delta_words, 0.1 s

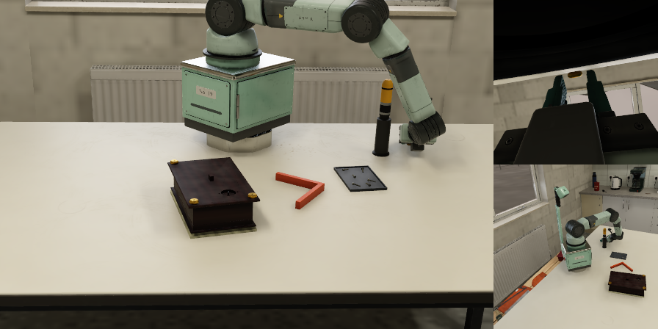R 491 691 1924, 5 47 88, -100 0 6, 32. Camera 710, 1 38 93, 100 -2 0

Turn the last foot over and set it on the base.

R right 0 close 3
